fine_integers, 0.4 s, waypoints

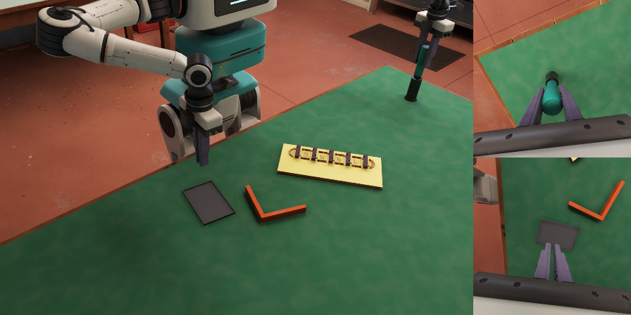R 347 -301 147, -1 0 -100, 100 -9 -1, 8. L 398 651 156, 1 0 -100, 97 -23 1, 35. Base. Camera 1063 -785 854, -59 50 -63, 63 77 1
34723,-30142,14742,-23136,-21164,73,784,39765,65123,15616,24560,19510,65,3455,0,0,0

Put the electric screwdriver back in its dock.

34713,-30162,14740,-23136,-21165,70,892,39786,65028,15343,24568,19499,60,2422,3,3,0
